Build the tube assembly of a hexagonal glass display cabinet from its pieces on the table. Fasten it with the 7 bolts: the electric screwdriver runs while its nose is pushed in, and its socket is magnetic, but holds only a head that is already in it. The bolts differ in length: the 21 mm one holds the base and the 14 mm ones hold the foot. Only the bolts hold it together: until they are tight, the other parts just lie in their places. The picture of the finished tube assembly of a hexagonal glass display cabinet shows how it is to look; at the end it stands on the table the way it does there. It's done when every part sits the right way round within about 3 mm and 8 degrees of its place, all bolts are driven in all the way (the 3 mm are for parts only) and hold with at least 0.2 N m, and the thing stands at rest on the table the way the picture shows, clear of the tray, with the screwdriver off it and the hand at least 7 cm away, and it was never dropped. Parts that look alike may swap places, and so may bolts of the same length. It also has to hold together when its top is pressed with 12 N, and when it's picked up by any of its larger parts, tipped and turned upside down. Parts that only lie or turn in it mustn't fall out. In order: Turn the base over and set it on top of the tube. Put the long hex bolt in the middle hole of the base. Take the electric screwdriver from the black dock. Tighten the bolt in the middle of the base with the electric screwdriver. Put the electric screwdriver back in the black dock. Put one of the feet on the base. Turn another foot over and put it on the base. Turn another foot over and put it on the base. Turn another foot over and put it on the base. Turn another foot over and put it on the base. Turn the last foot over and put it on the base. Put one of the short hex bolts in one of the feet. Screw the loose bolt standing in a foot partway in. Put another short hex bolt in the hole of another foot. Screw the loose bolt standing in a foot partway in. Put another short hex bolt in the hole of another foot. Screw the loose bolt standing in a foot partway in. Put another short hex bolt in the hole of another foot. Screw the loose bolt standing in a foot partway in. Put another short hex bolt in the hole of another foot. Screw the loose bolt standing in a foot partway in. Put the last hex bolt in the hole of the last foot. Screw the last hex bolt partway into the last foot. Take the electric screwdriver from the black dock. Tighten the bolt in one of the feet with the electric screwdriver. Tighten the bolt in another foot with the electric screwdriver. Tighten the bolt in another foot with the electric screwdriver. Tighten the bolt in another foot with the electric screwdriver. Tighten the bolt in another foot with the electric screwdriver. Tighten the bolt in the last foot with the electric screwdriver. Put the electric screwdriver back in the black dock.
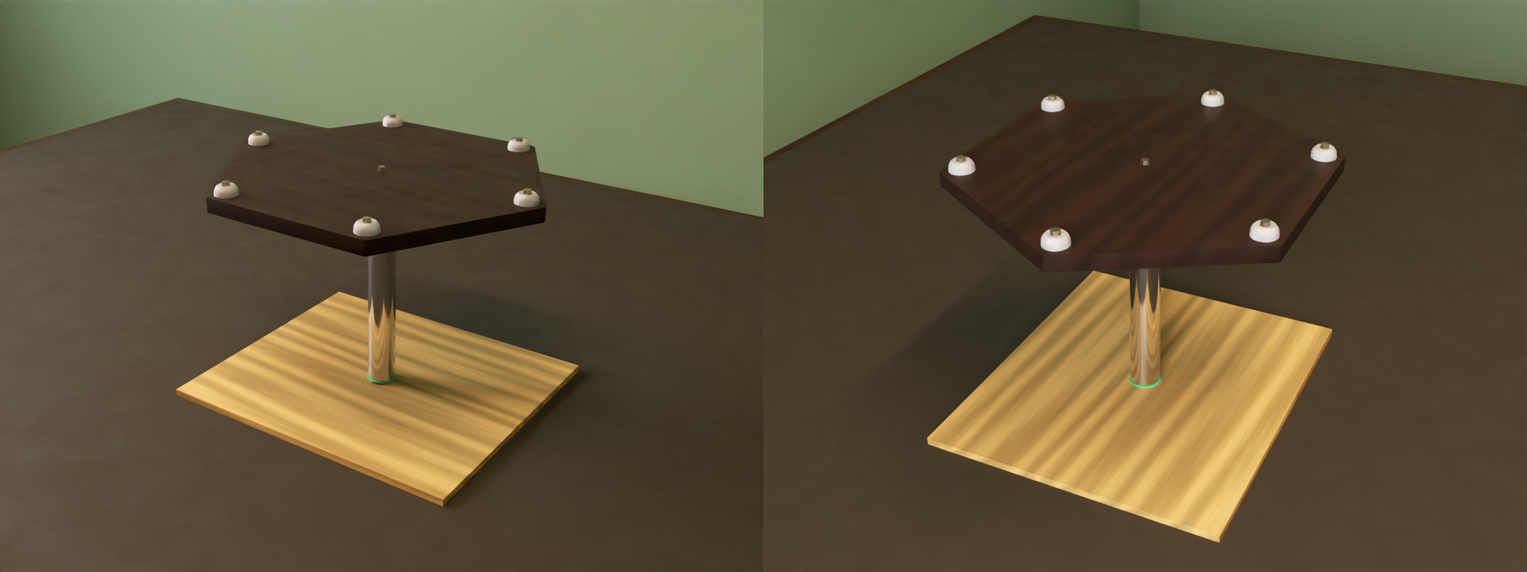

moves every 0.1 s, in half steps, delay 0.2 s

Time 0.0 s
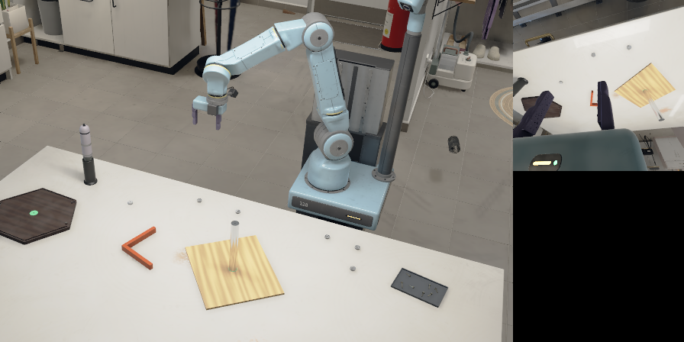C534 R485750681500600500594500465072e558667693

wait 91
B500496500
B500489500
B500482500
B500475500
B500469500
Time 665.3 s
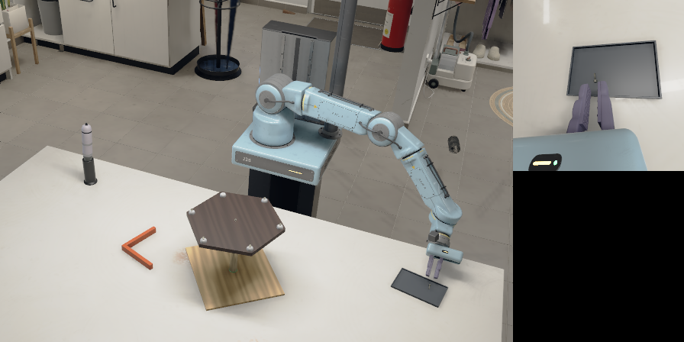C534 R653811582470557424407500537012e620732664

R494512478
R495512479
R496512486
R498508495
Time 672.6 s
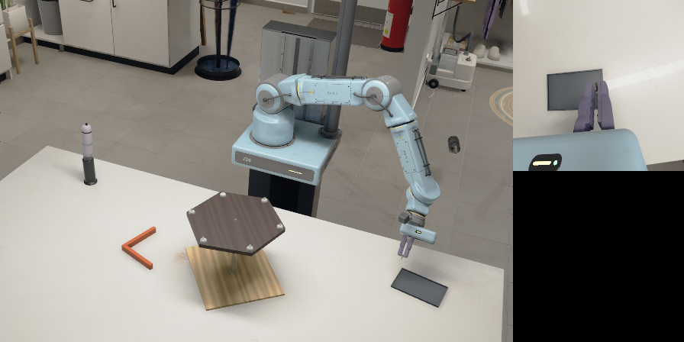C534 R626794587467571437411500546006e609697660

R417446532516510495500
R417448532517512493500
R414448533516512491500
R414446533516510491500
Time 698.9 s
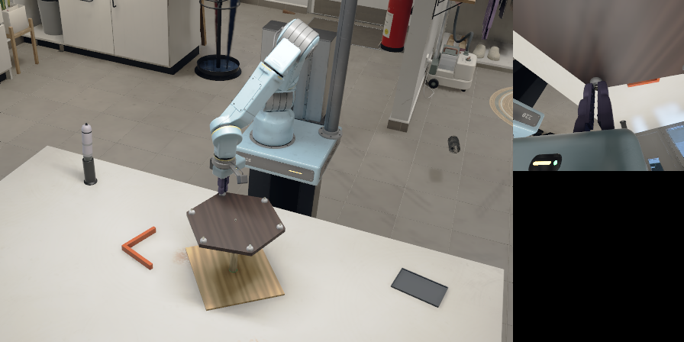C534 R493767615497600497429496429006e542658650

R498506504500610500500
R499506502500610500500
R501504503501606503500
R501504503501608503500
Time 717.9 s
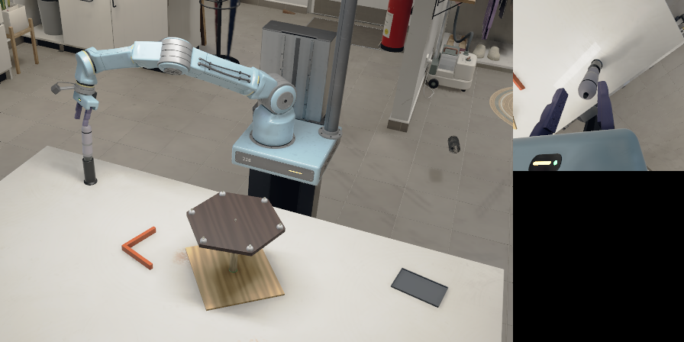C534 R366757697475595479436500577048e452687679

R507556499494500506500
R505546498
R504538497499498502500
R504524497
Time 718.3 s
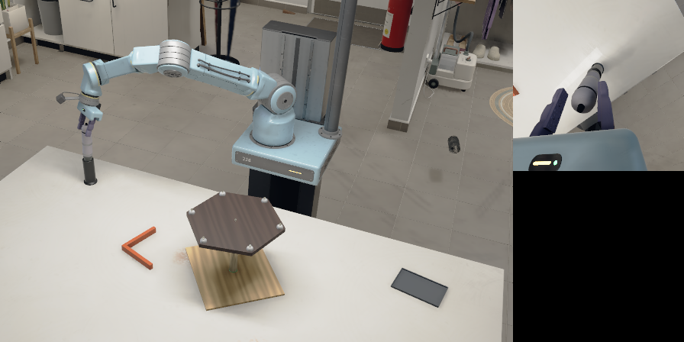C534 R367768696471592475436500577048e451689678

R503514499
R502506496
hold
R500500500
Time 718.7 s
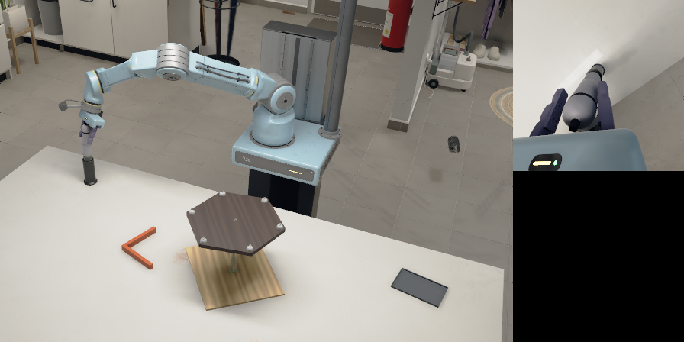C534 R368774696470592475436500577048e450691678

R500500500500500500460
R500500500500500500460
R500500500500500500460
R500500500500500500464
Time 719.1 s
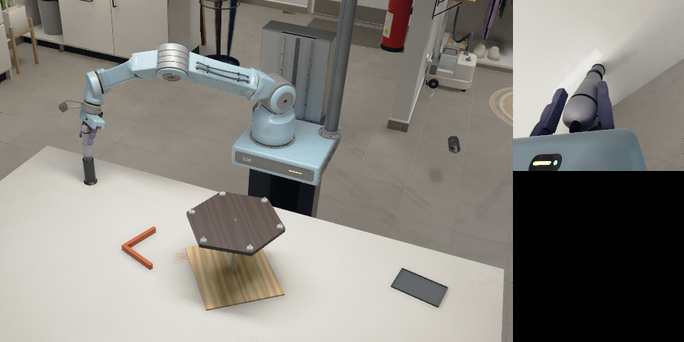C534 R368774696470592475436500577044e450692678

hold
hold
hold
hold
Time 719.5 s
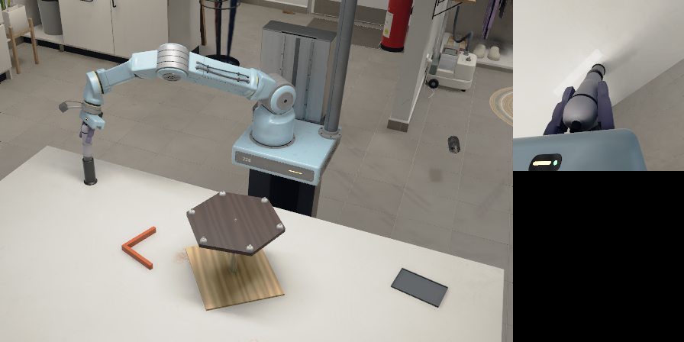C534 R368774695470592474436500577034e450692678

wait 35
R500496500
R498492499503502499500
R496482498505502496500
R496472495506500494500
R496458498506500494500
R497446496503500495500
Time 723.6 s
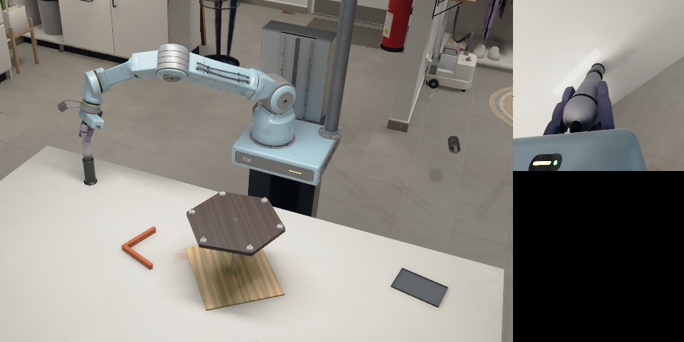C534 R367773695471593476436500577034e450692677

R499434497502500496500
R498426499
R498426499
R500432500
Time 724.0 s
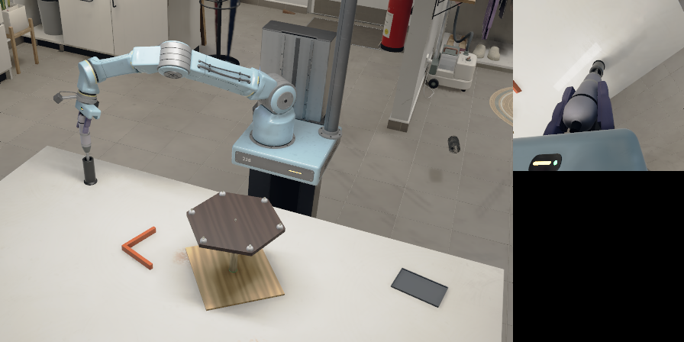C534 R367762695475595479436500577034e452688677

R500450500
R501466498
R504480497500498500500
R511482492500494500500
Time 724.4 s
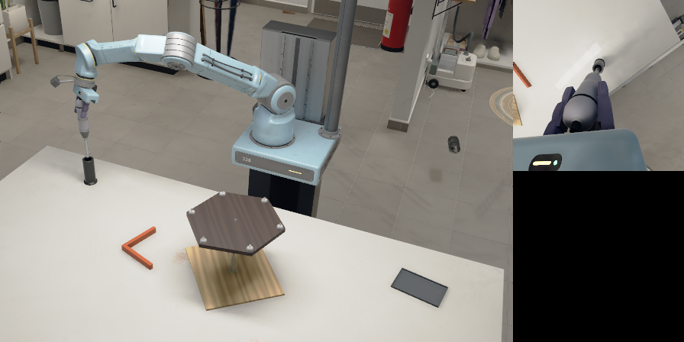C534 R367748694475595479436500577034e455682679

R528480481500484500500
R546478470498474499500
R565478456498462499500
R578480449501454498500
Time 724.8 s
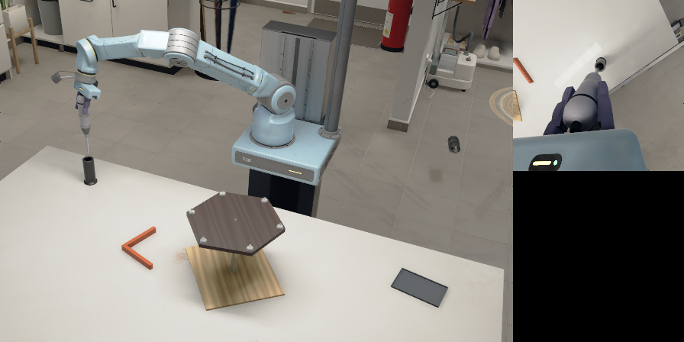C534 R369745692476595478432500573034e457678678

R586480442501450498500e558448486
R589480441500448500500
R589482441498448499500
R588480443499448497500
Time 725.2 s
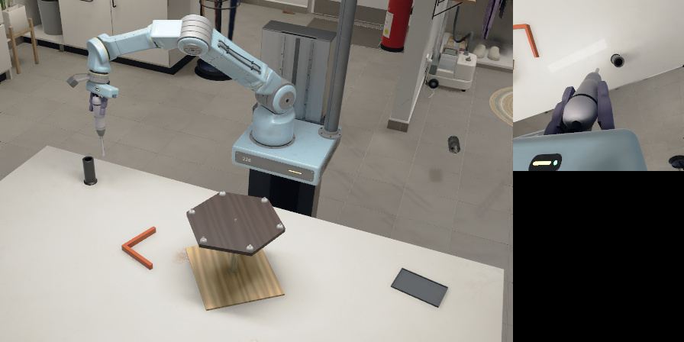C534 R385740681484595472412500547034e469667676

R589480441501448498500
R589480441500448500500
R590478442500448500500
R590478444501448498500
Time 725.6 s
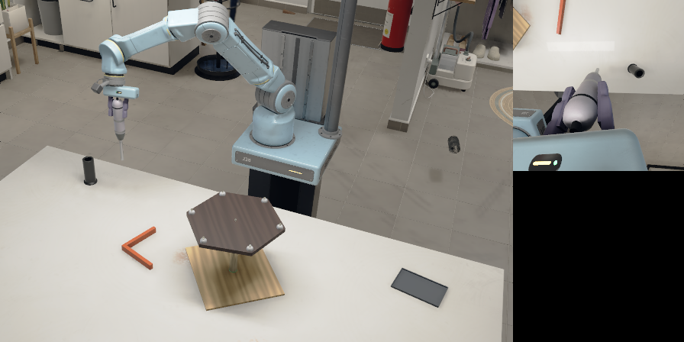C534 R404737668496595468401500510034e481657676

R590480442501448498500
R589480446501448498500
R586482446500448500500
R588482443498448499500
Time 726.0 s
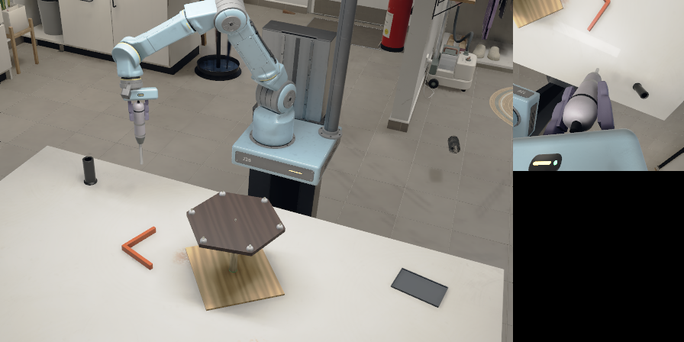C534 R424733656509595469404500472034e493649677

R589482441501448498500
R589480446501448498500
R588480447500448500500
R588480447500450500500
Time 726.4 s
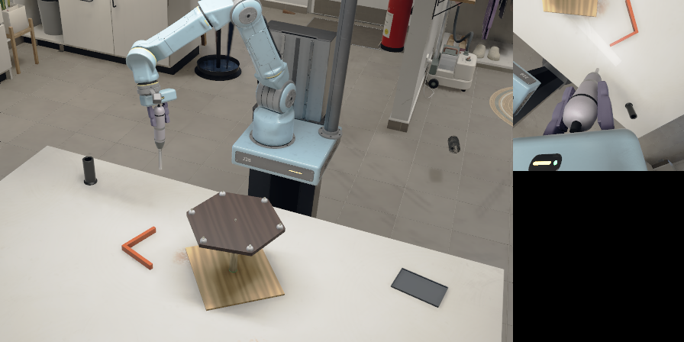C534 R443729643520595475422500437034e502644679

R586480446500450500500
R586482446500448500500
R585482448501448498500
R586482446501448498500
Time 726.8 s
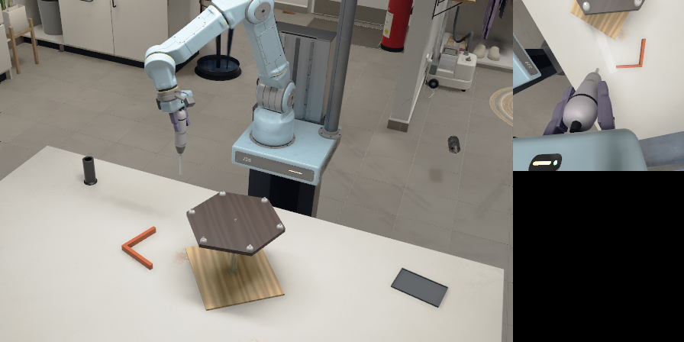C534 R462725632528595484452499412034e510642680

R581484446500450500500
R581484446500452500500
R568488455500458500500
R556494464500466500500
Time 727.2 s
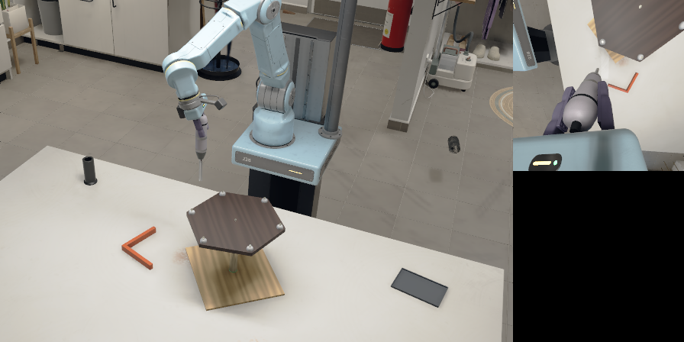C534 R480722620532595496489500401034e515642677

R535500478500478500500
R517502489500488500500
R506502497
hold
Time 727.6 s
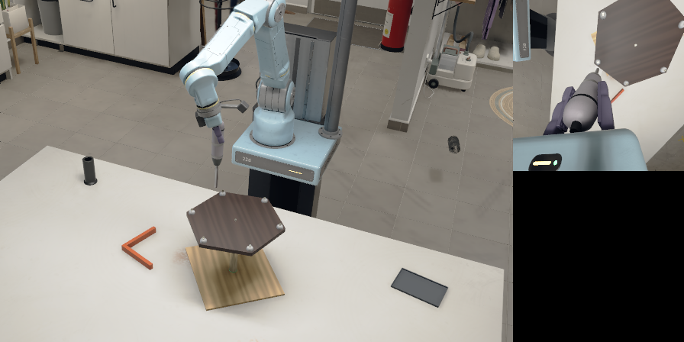C534 R492720612532595504515500401034e518643673

hold
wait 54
R502498501
R504498500
R506500501
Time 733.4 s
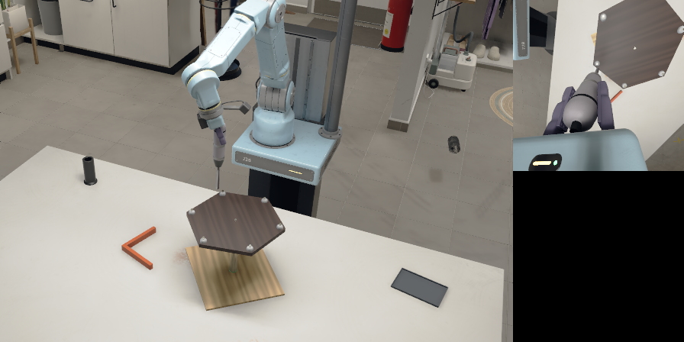C534 R493721611532595505517500401034e518643673

R508500502
R511500501
R511502501
R511502501
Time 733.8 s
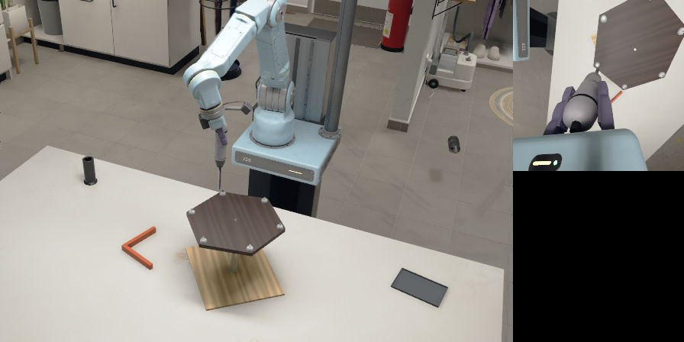C534 R494721611532595505517500401034e519643673

R508502502
R506502501
R504504500
R502506501
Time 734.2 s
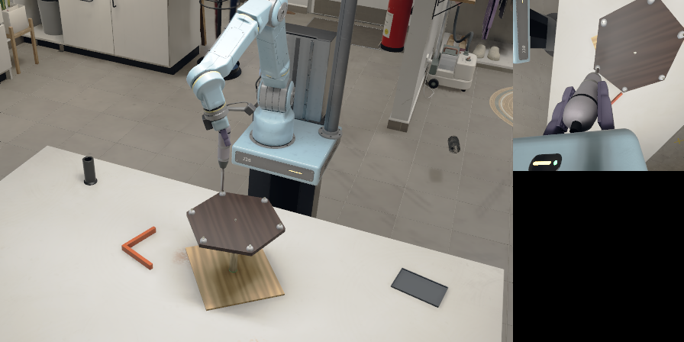C534 R497722612532595505517500401034e520643674

R500508500
R500498500
hold
hold
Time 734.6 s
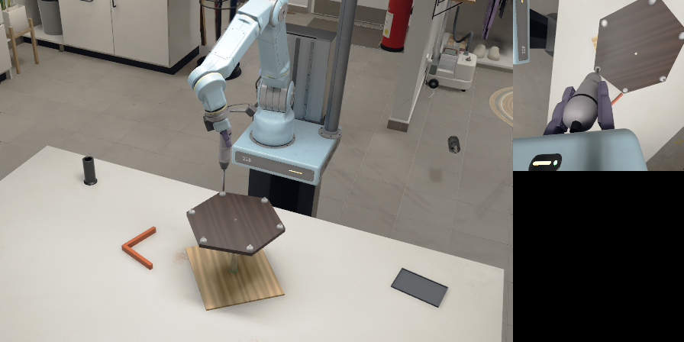C534 R497723612531595505517500401034e520643673

hold
hold
hold
hold
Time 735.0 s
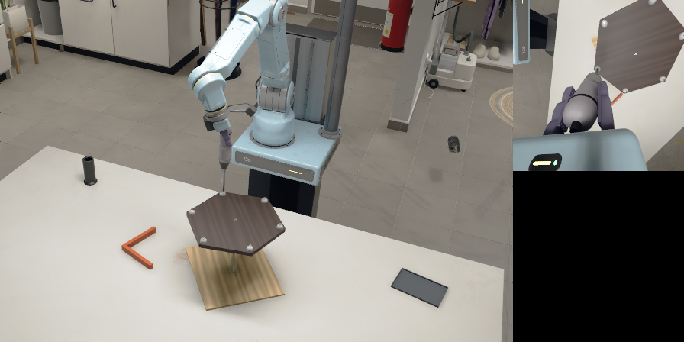C534 R497723612532595505517500401034e520643674

hold
R498502499
R499504497
R499508497
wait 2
R500504500
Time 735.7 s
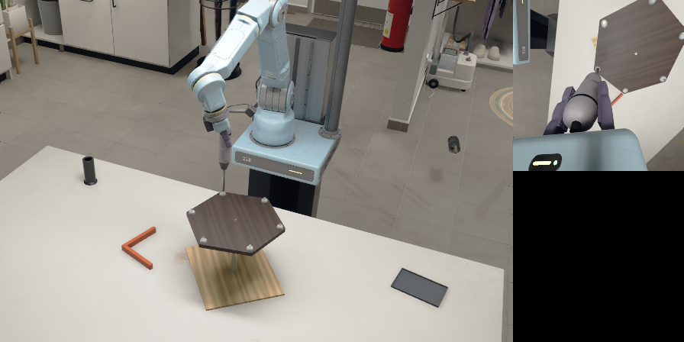C534 R497723612532595506516500401034e520643673

R500506500
hold
R500506500
R500506500
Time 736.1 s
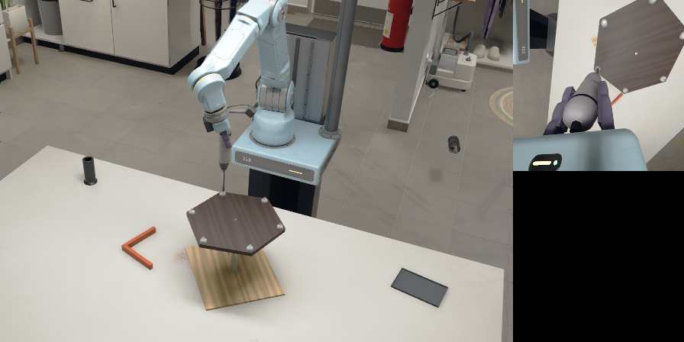C534 R497723612531595505517500401034e520643673

hold
hold
R501506498
hold
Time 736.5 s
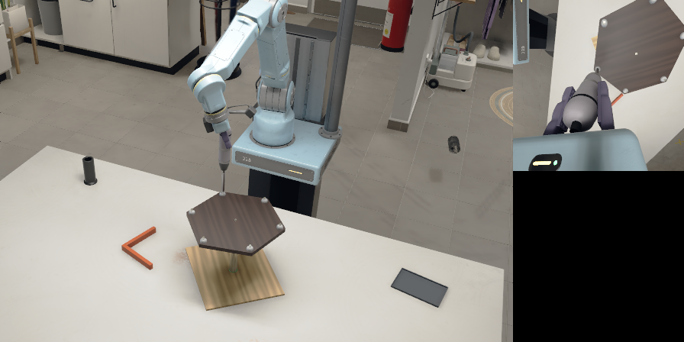C534 R497724612532595505517500401034e520643673

R500506500
R500506500
hold
hold
